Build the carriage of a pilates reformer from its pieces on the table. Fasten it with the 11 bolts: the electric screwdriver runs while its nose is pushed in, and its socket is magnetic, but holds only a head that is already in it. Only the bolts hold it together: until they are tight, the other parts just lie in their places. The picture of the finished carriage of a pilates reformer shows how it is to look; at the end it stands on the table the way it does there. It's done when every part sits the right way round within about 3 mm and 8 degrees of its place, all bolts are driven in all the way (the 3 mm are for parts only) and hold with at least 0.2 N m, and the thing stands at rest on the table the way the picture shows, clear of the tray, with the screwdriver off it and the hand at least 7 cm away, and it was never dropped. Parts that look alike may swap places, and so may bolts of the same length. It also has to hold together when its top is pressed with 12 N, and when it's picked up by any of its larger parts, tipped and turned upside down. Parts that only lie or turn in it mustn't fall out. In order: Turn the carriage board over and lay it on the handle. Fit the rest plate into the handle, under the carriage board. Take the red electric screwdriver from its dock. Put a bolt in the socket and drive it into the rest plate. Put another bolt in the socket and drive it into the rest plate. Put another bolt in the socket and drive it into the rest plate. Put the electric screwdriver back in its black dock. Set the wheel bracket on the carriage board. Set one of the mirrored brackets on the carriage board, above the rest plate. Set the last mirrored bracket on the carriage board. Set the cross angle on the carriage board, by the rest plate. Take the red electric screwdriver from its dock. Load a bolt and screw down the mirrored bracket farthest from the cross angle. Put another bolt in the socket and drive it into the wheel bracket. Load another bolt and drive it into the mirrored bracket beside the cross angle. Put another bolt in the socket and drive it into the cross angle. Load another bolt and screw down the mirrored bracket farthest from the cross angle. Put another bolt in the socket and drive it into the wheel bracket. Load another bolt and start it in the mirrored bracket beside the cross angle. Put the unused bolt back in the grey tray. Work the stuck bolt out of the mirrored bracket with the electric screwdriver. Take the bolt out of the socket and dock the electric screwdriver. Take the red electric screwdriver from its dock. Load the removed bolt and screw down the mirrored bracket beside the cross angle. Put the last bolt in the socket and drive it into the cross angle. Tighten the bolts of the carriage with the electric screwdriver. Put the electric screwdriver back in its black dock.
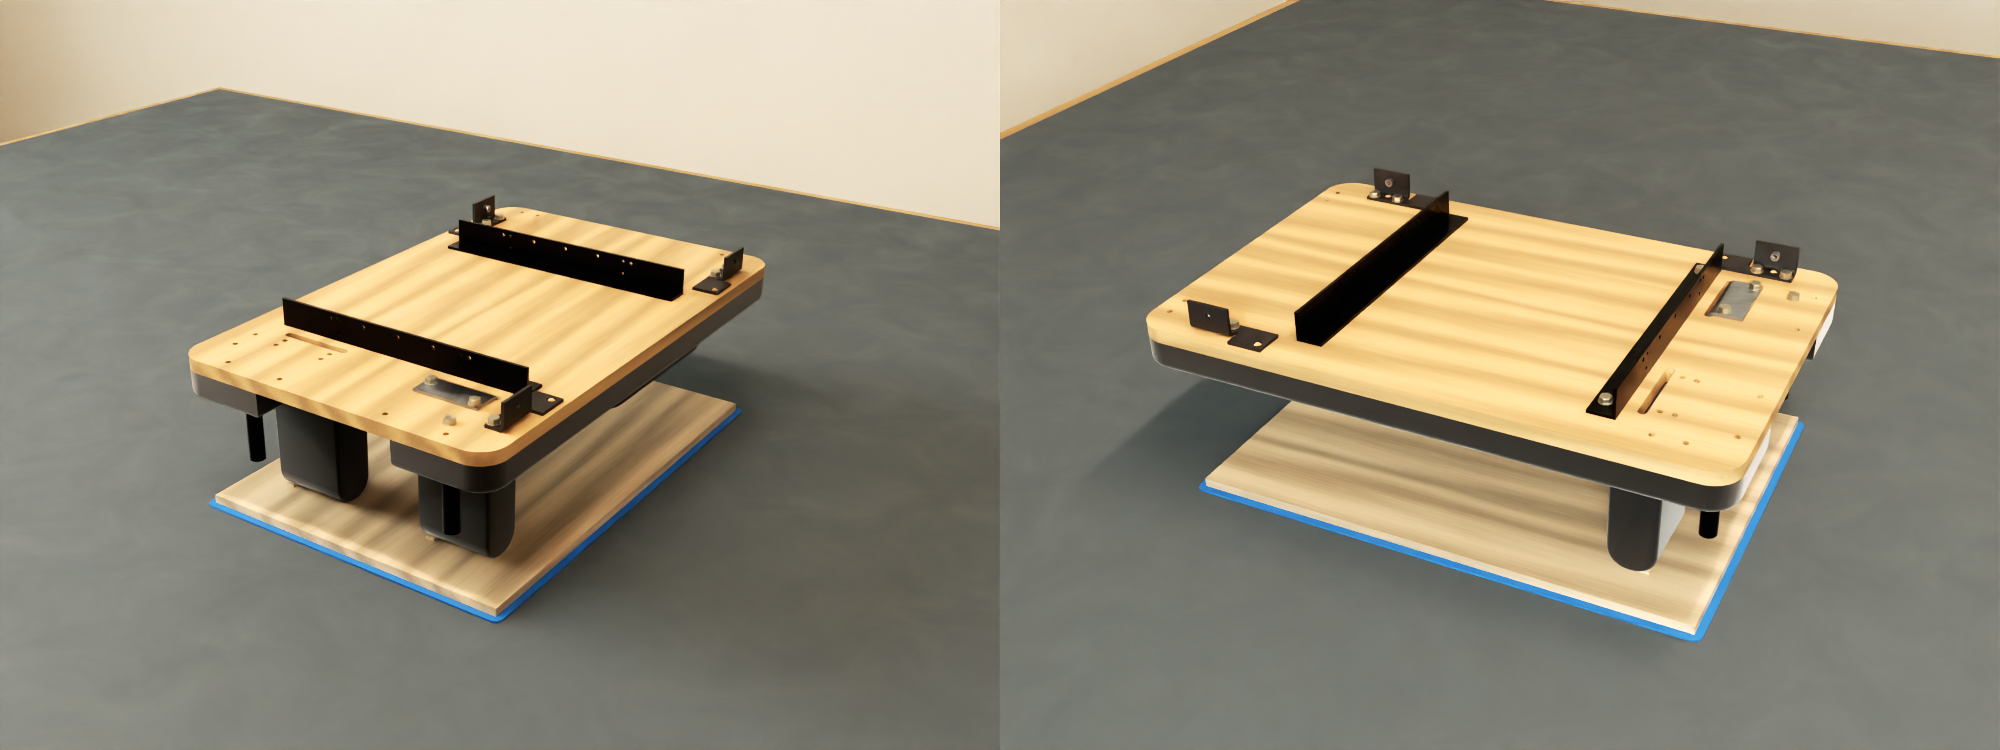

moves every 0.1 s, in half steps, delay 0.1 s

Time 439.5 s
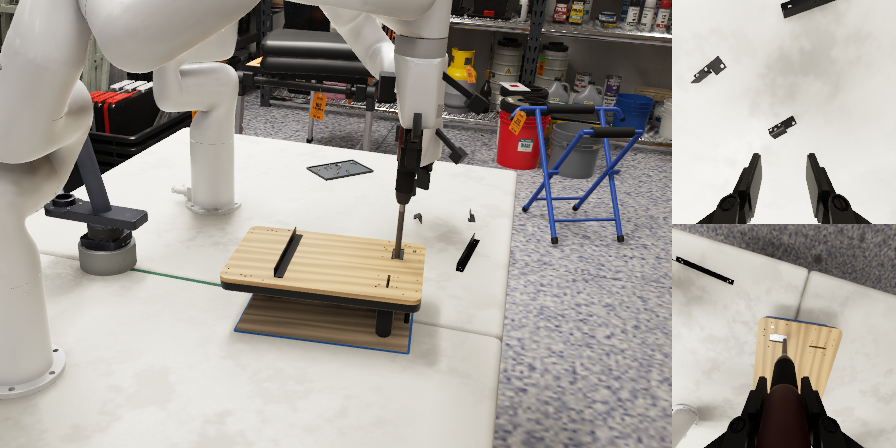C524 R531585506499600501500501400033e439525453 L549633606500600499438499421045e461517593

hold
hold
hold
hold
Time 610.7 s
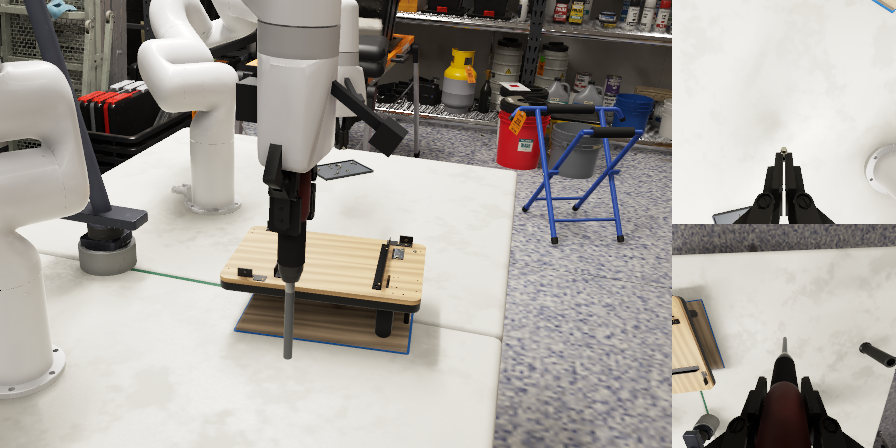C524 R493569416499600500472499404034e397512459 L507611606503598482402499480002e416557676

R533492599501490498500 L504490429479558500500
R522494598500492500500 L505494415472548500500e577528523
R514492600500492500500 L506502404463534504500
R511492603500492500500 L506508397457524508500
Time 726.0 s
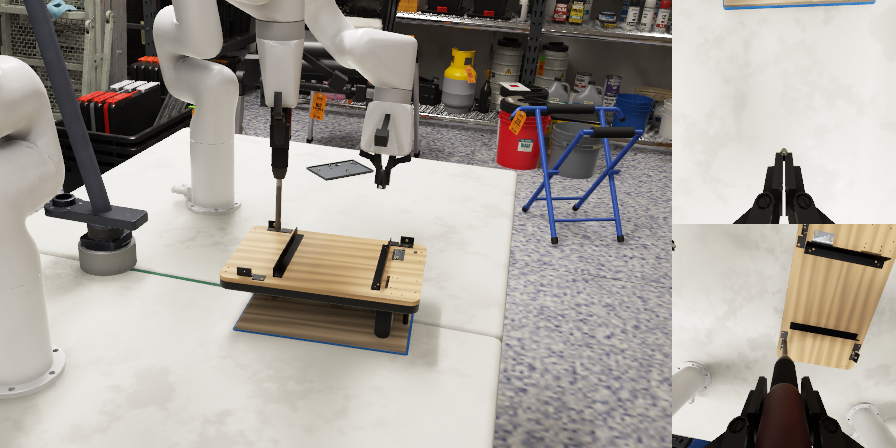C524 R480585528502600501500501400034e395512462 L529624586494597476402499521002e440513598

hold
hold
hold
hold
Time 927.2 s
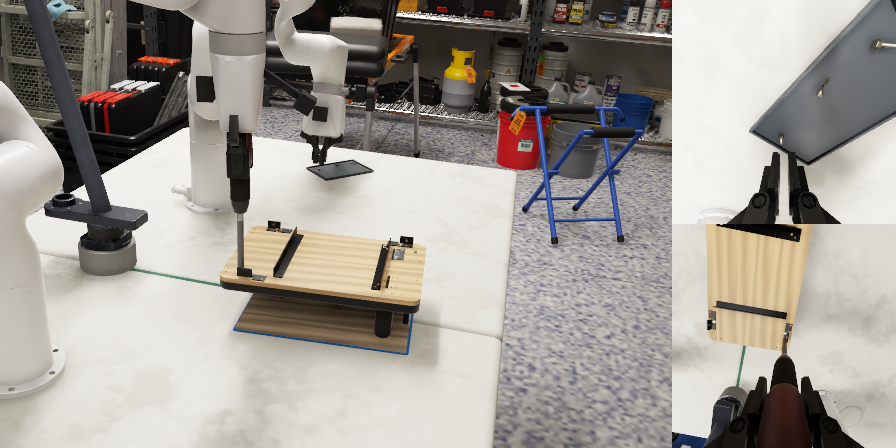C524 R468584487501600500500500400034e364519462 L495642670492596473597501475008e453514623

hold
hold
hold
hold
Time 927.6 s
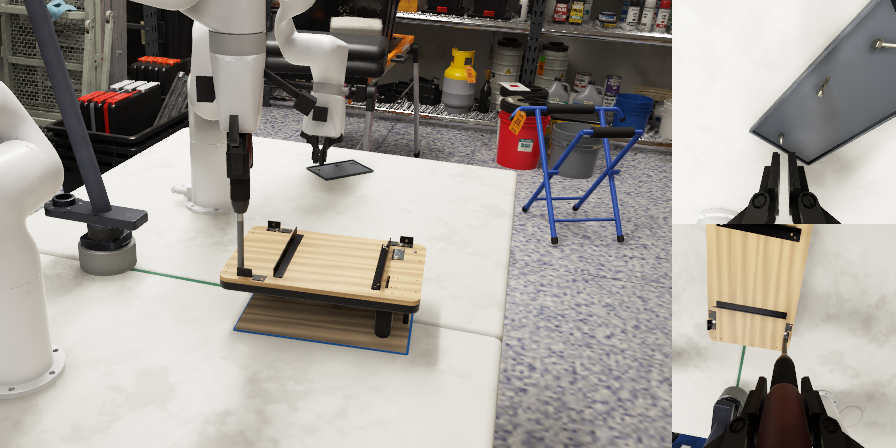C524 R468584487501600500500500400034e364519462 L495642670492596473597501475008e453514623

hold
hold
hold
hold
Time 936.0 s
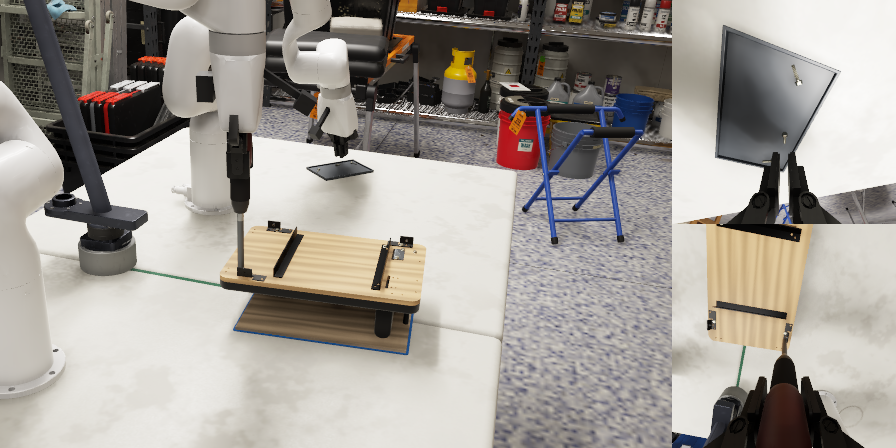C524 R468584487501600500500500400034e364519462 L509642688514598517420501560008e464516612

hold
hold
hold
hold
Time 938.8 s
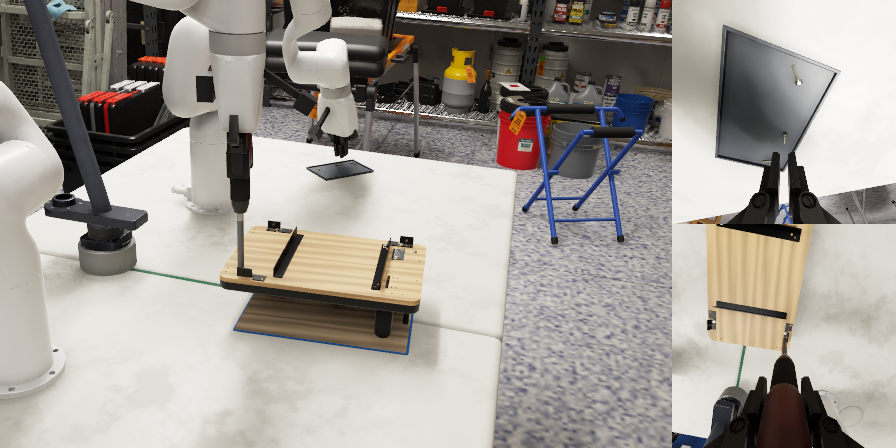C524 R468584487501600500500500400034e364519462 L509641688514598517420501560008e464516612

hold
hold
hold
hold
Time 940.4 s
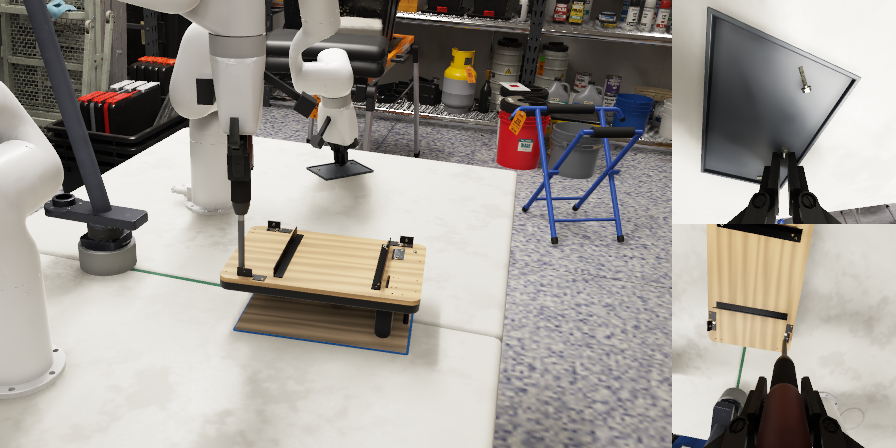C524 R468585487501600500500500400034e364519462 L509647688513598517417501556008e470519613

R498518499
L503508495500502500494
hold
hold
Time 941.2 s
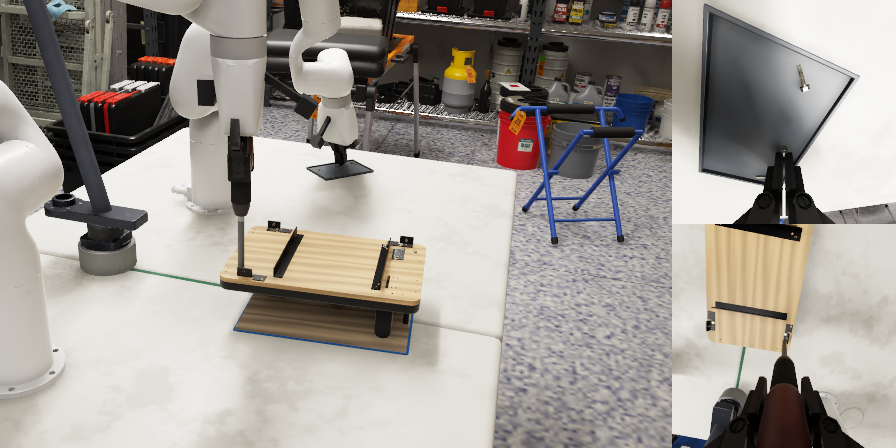C524 R468585487501600500500500400034e364519462 L509647689512598518417500556002e471519613

R496518500
L501502494
R497516498 L501496494
L499486497
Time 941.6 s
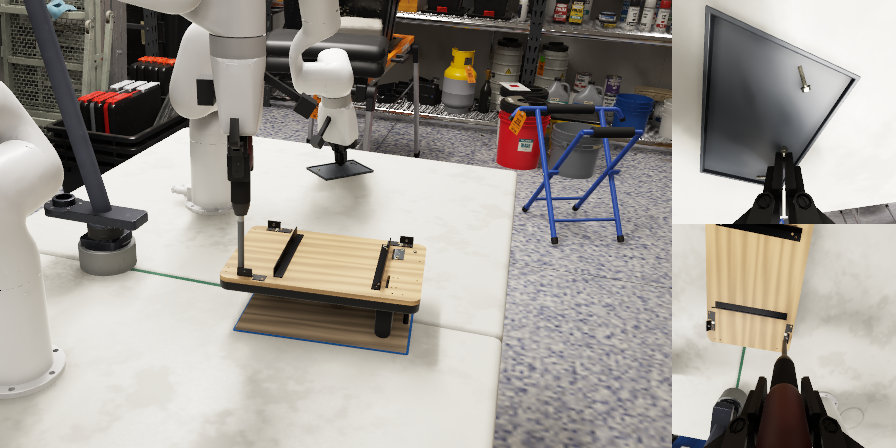C524 R468585487502600500500500400034e364519462 L510647688512598517418500557002e470519613

L499476502
R498518499 L500478500
L499486497
hold
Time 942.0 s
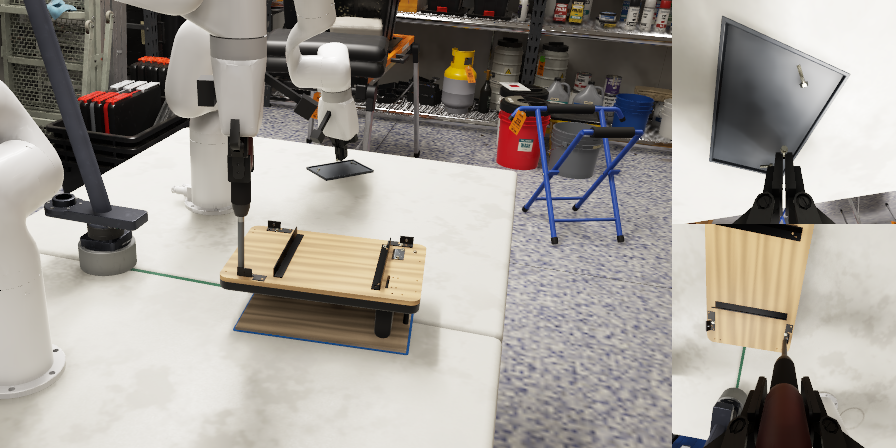C524 R468585487501600500500500400034e364519462 L509643688513598518418501557002e466517612

L501498498
hold
hold
hold
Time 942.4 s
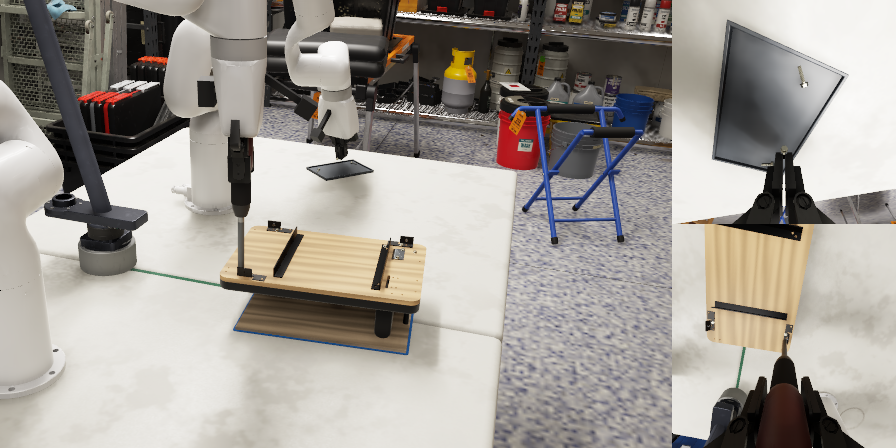C524 R468585487501600501500501400034e364519462 L509643688513598517418500557002e466517611

hold
hold
hold
hold
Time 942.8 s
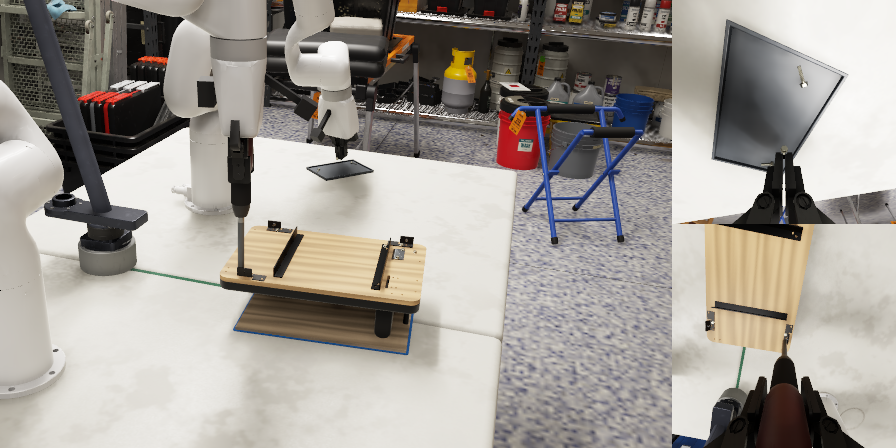C524 R468586487501600501500501400034e364519462 L509643688513598517418501557002e466517611

hold
hold
hold
hold
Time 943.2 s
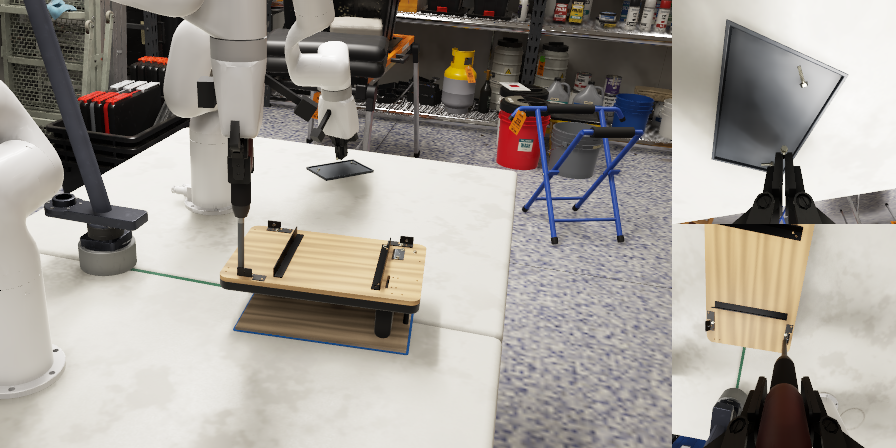C524 R468586487501600501500501400034e364519462 L509643688513598517418501557002e466517611

hold
hold
hold
hold
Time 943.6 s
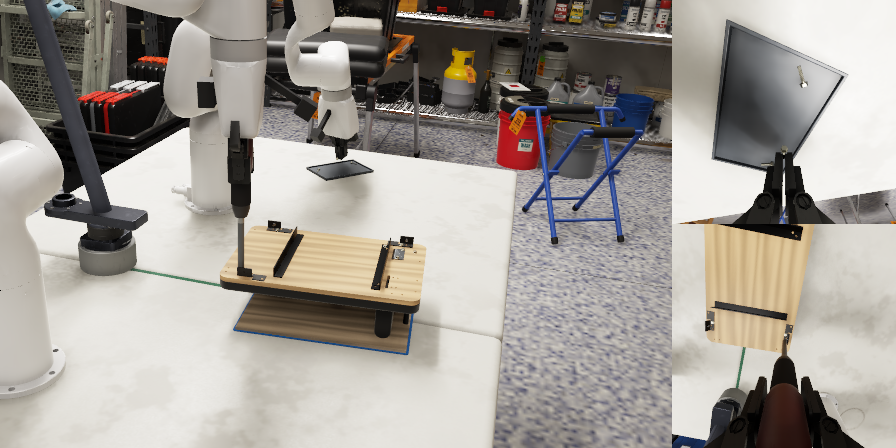C524 R468586487501600501500501400034e364519462 L509643688513598517418501557002e466517611

hold
hold
hold
hold
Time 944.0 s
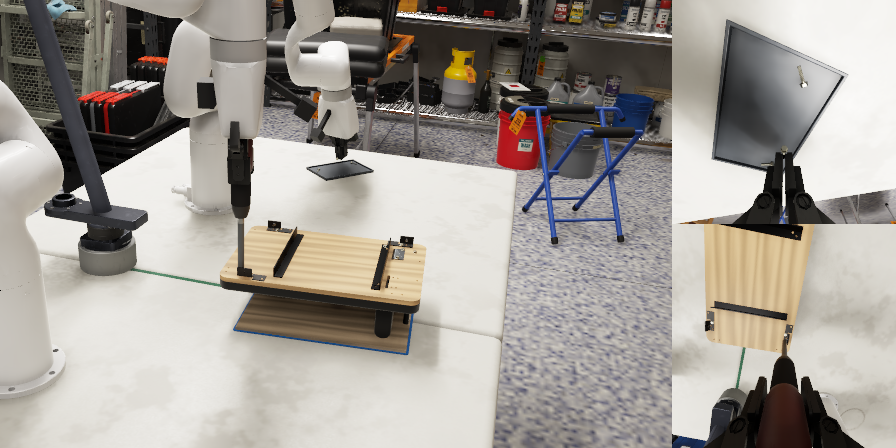C524 R468586487501600501500501400034e364519462 L509643688513598517418501557002e466517611

hold
hold
hold
hold
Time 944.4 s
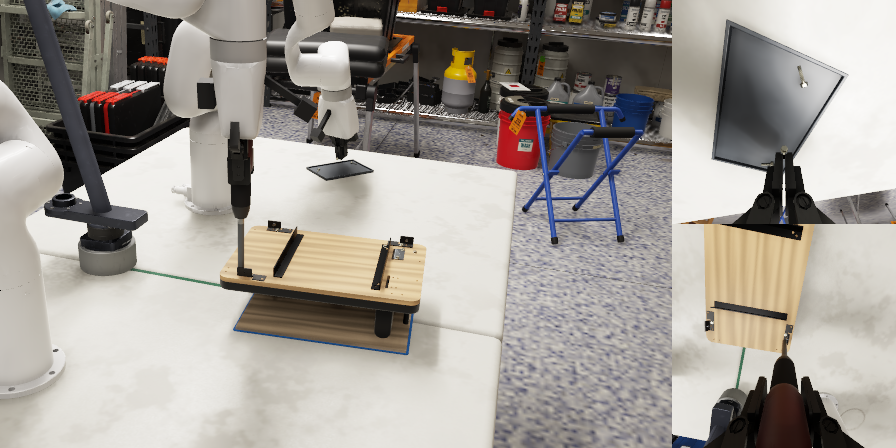C524 R468586487501600501500501400034e364519462 L509643688513598517418501557002e466517611

hold
hold
hold
hold
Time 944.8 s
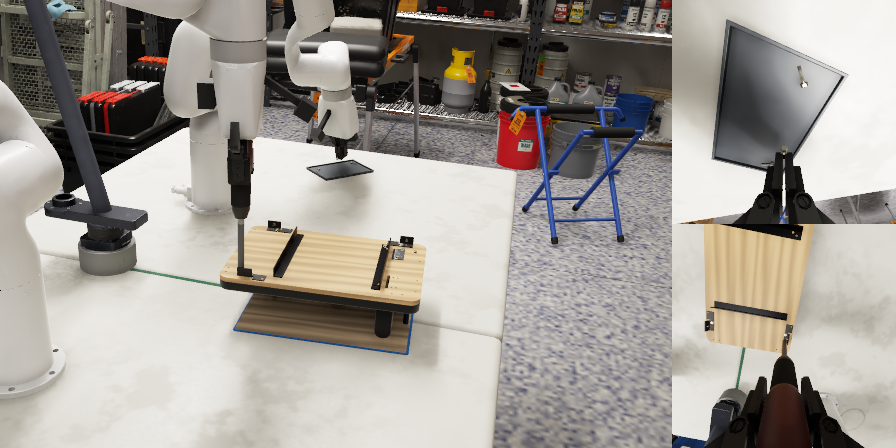C524 R468586487501600501500501400034e364519462 L509643688513598517418501557002e466517611

hold
hold
hold
R497510498499500502500
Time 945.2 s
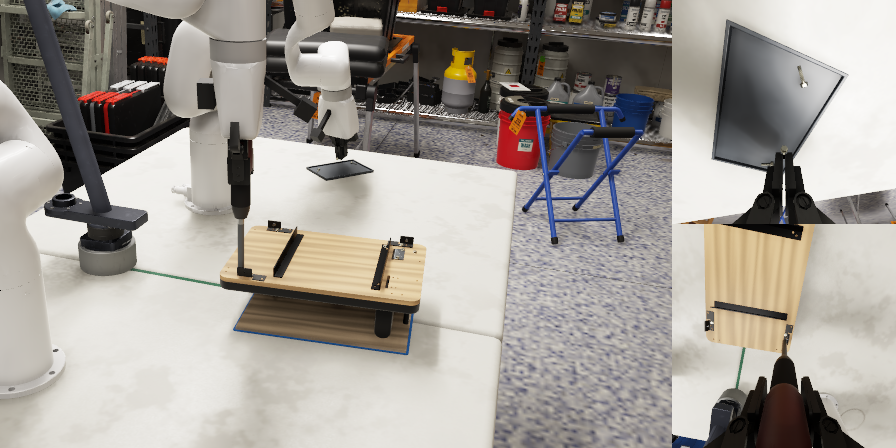C524 R468586487501600501500501400034e364519462 L509643688513598517418501557002e466517611

hold
R497512498
hold
hold
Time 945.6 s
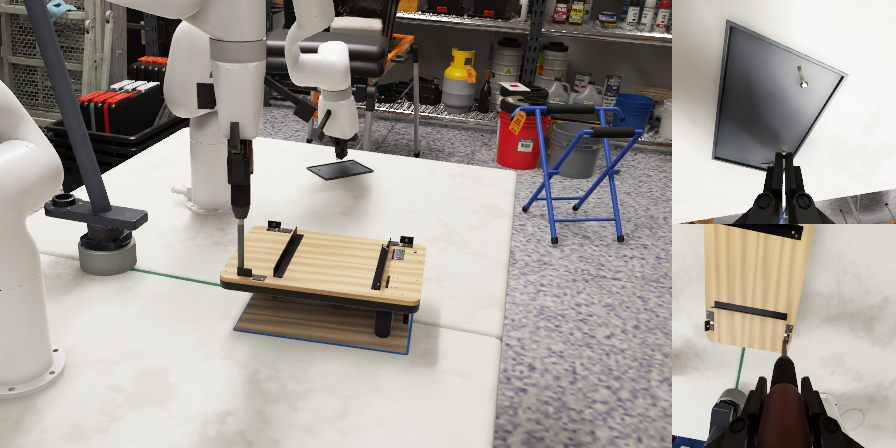C524 R468586487501600501500501400034e364519462 L509643688513598517418501557002e466517611

R497512498
R497514498
hold
hold
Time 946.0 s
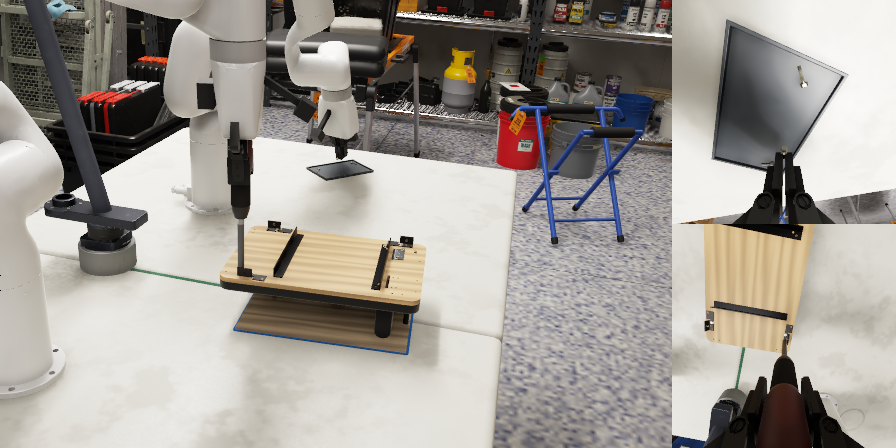C524 R468586487502600501500501400034e364519462 L509643688513598517418501557002e466517611

hold
hold
hold
hold
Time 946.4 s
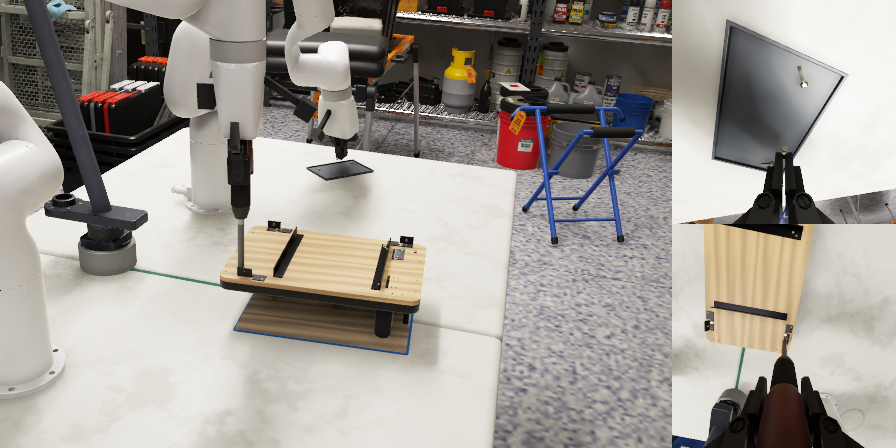C524 R468586487501600501500501400034e364519462 L509643688513598517418501557002e466517611

R497514498
hold
R497516498
hold
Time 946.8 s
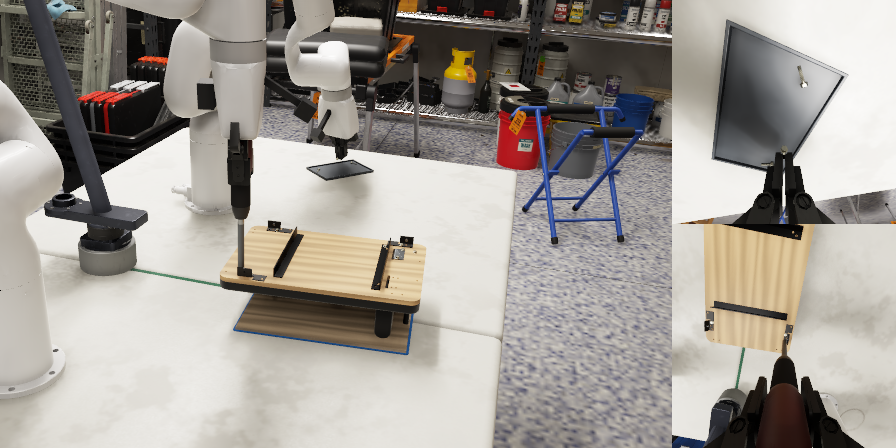C524 R468586487501600501500501400034e364519462 L509643688513598517418501557002e466517611

hold
hold
hold
hold
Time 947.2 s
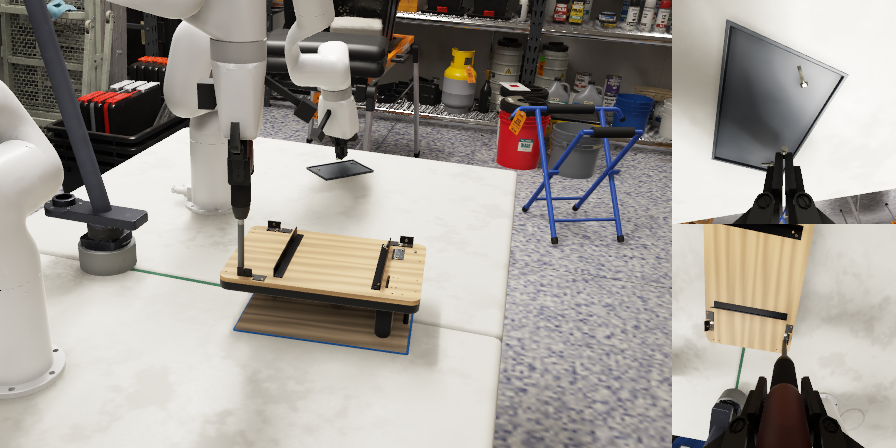C524 R468586487501600501500501400034e364519462 L509643688513598517418501557002e466517611

hold
R497518498
hold
hold
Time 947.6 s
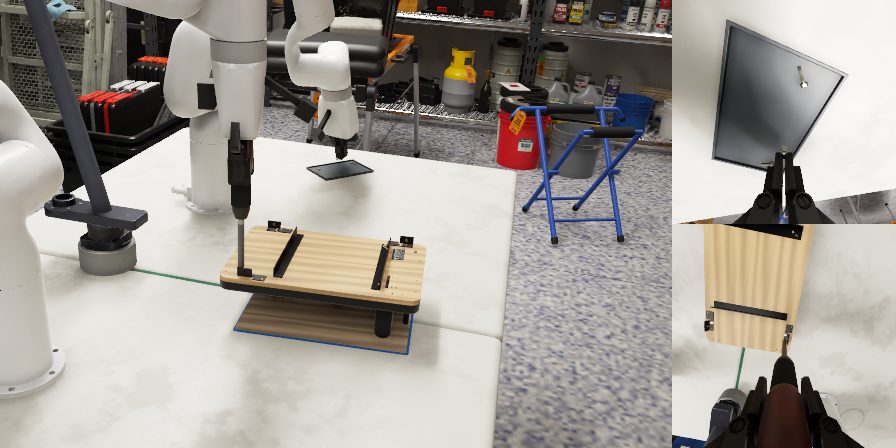C524 R468586487501600500500500400034e364519462 L509643688513598517418501557002e466517611

R497514498
R497508498
R497504498
R497502498
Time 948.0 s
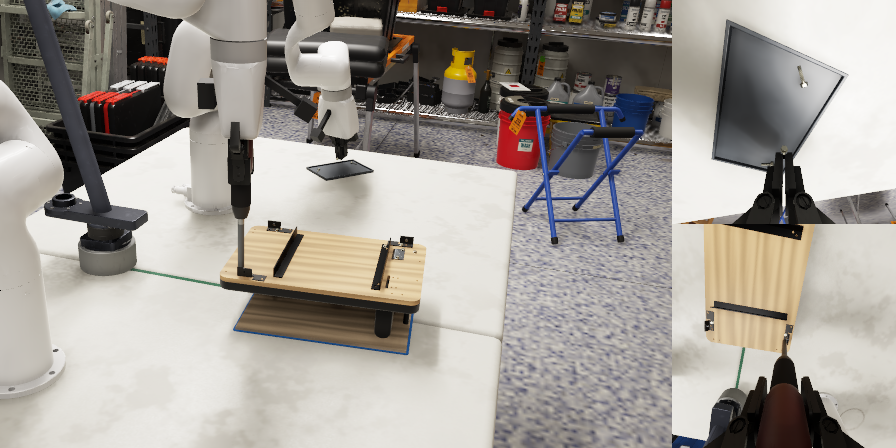C524 R468586487501600501500501400034e364519462 L509643688513598517418501557002e466517611

R498502499
hold
R498504499
hold
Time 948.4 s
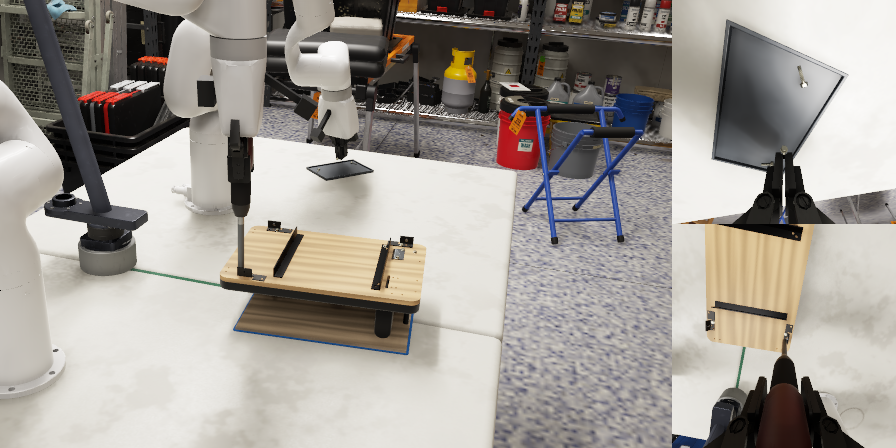C524 R468585487501600501500501400034e364519462 L509643688513598517418501557002e466517611

hold
hold
hold
hold
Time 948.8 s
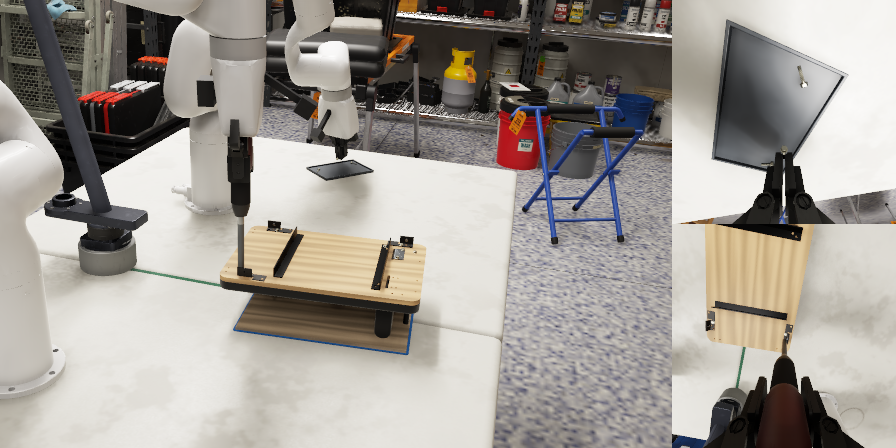C524 R468585487501600500500500400034e364519462 L509643688513598517418501557002e466517611

hold
hold
hold
hold
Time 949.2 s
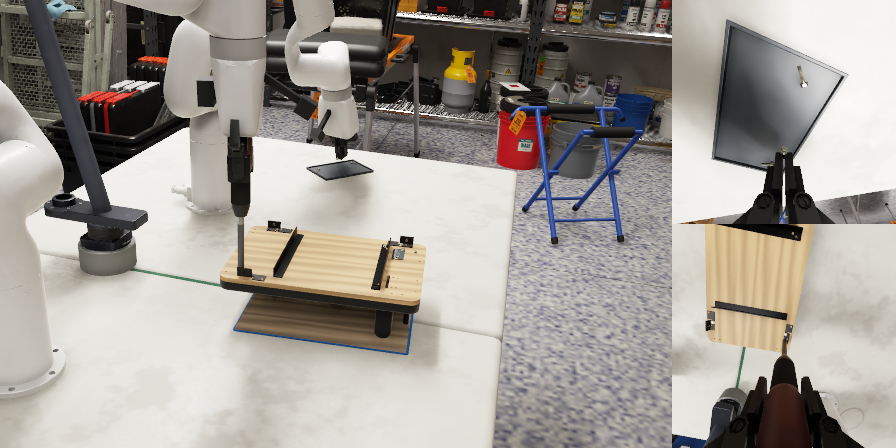C524 R468585487501600501500501400034e364519462 L509643688513598517418501557002e466517611

hold
hold
hold
hold
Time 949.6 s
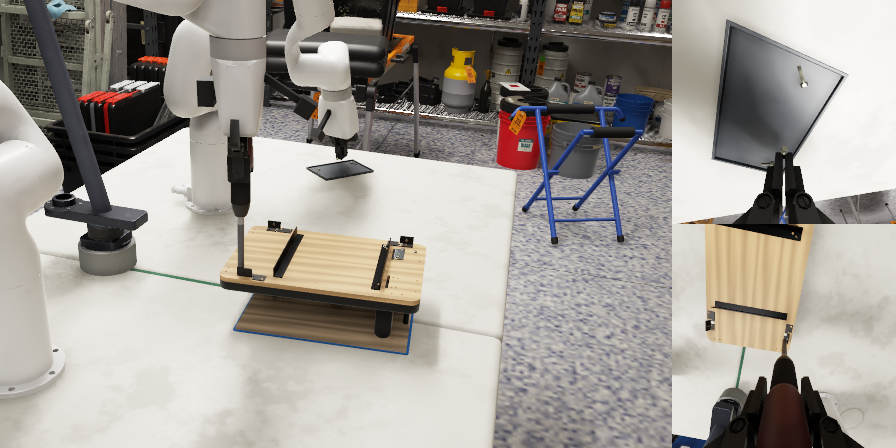C524 R468585487501600501500501400034e364519462 L509643688513598517418501557002e466517611

hold
hold
hold
hold
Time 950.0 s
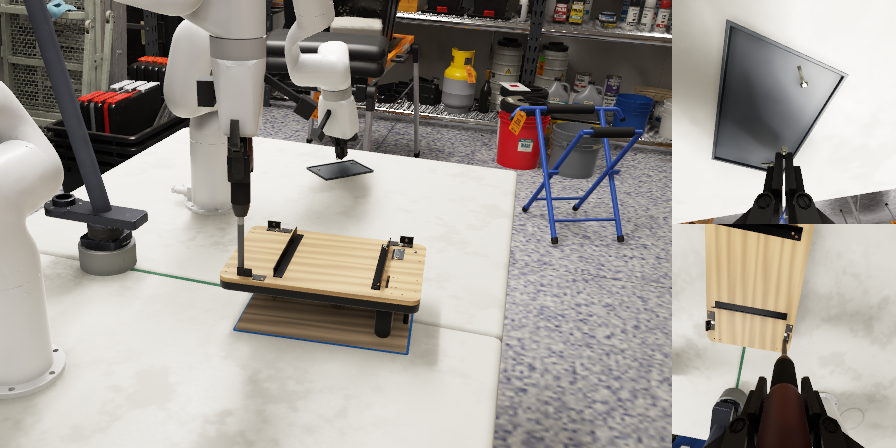C524 R468585487501600501500501400034e364519462 L509643688513598517418501557002e466517611

hold
hold
hold
hold
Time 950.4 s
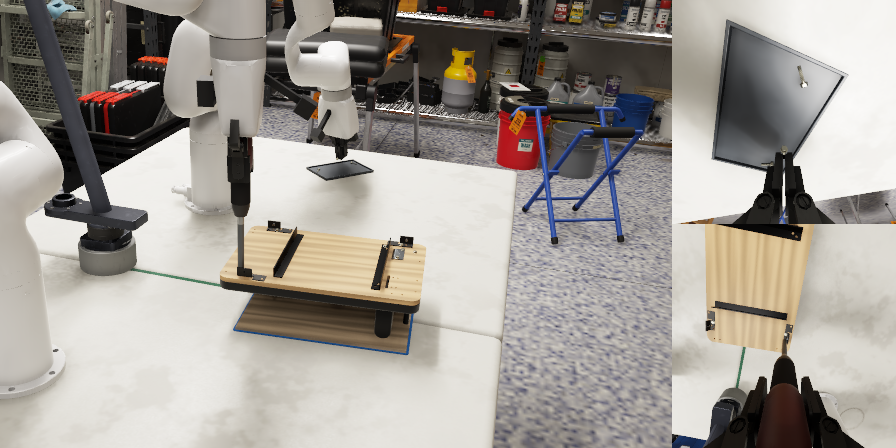C524 R468585487501600501500501400034e364519462 L509643688513598517418501557002e466517611

hold
hold
hold
hold
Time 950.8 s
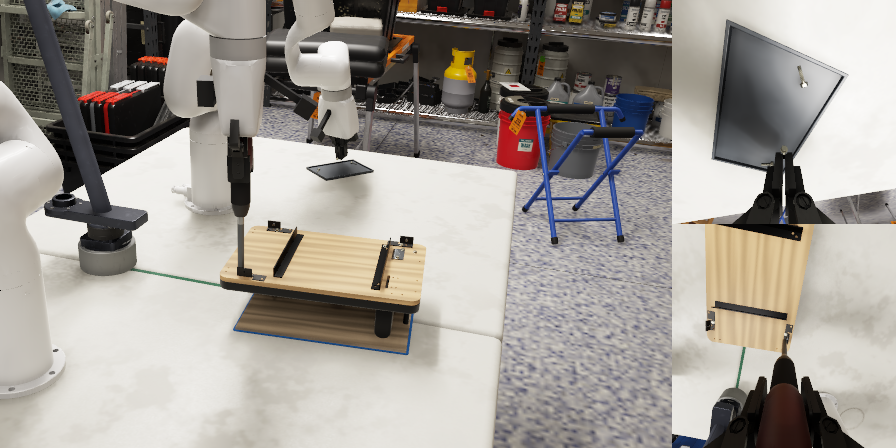C524 R468585487501600501500501400034e364519462 L509643688513598517418501557002e466517611

hold
hold
hold
hold
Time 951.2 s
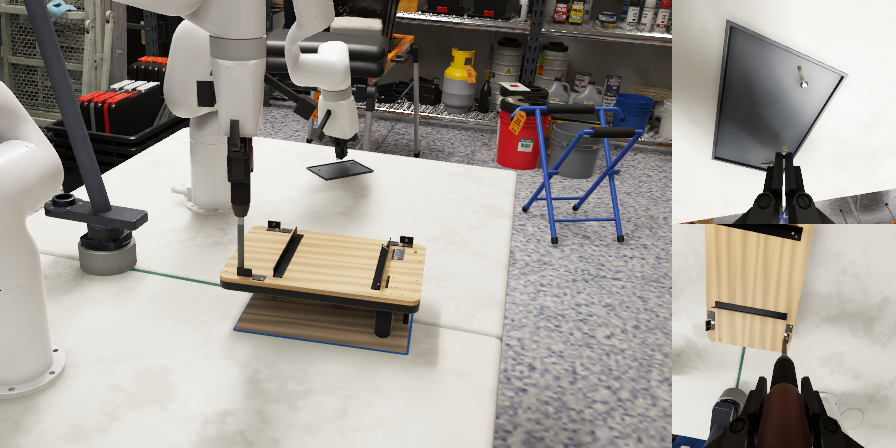C524 R468585487501600501500501400034e364519462 L509643688513598517418501557002e466517611

hold
L499502502
L499506502
L499512502
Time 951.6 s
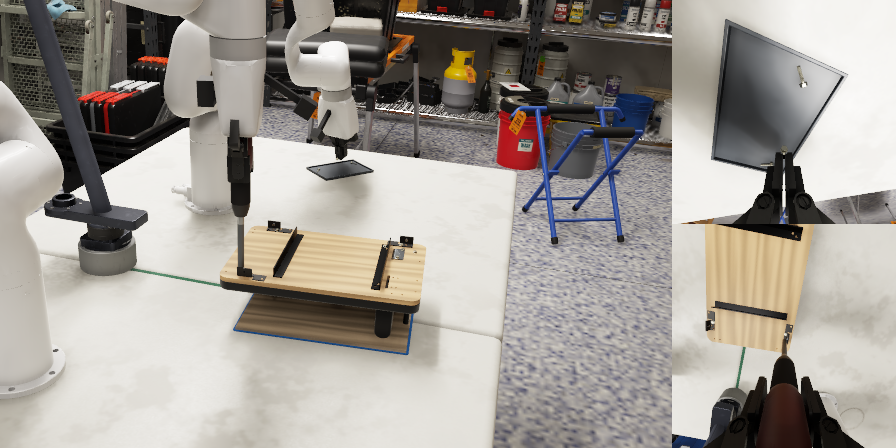C524 R468585487501600501500501400034e364519462 L509644688513598517418501557002e466517612

L501518503
L499520502
L499516502500500500514
L499508502501500498503
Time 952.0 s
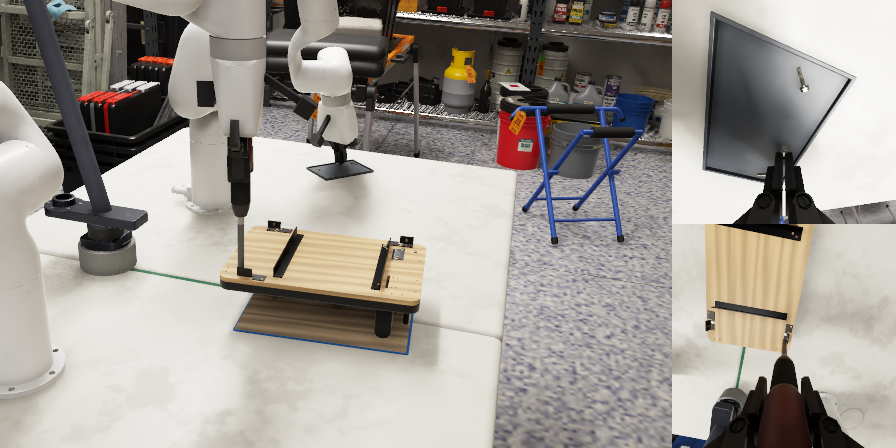C524 R468585487501600501500501400034e364519462 L509647688512598517418500557002e470519613

L500502500
hold
hold
L498498499
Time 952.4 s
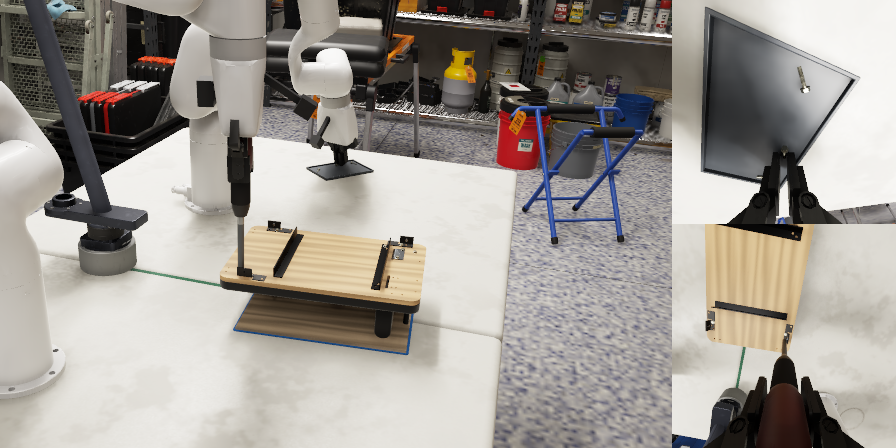C524 R468585487501600501500501400034e364519462 L509647688513598518418501557008e470518614

L498494499
L500486500
L503478502
L502478501
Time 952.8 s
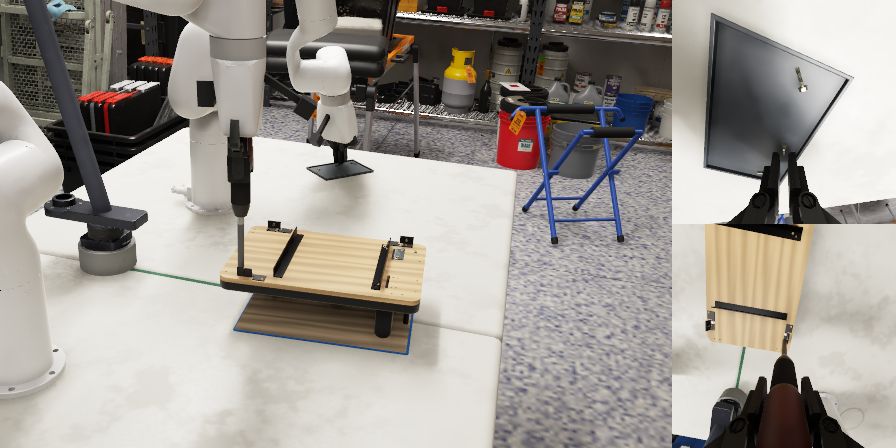C524 R468585487501600501500501400034e364519462 L509645688513598518418501557008e467517613

L500482500
L498488499
hold
hold
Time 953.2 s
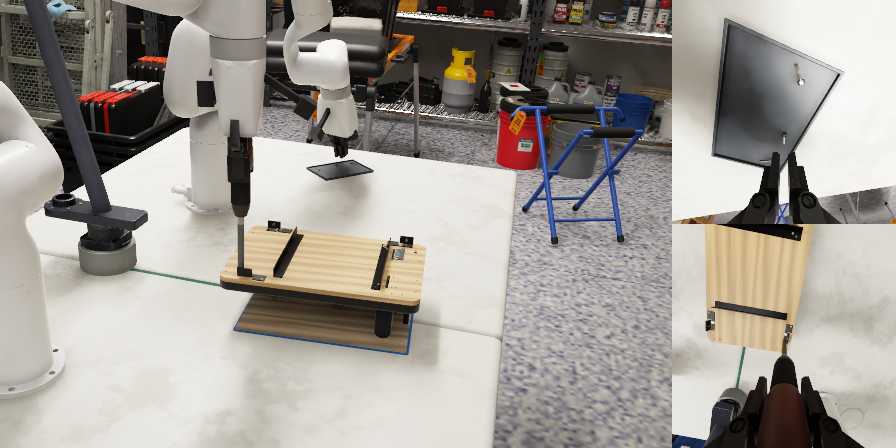C524 R468585487501600501500501400034e364519462 L509642688513598518418501557008e464516612

hold
hold
hold
hold
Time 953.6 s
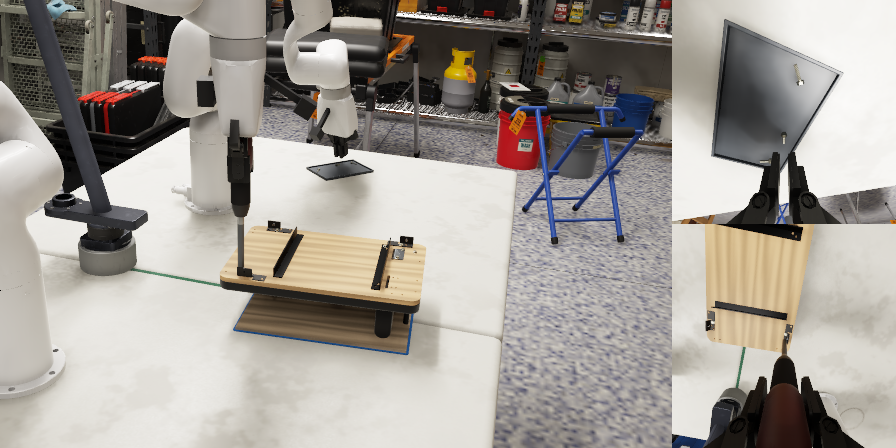C524 R468585487501600501500501400034e364519462 L509642688513598518418501557008e465516612

hold
hold
hold
hold
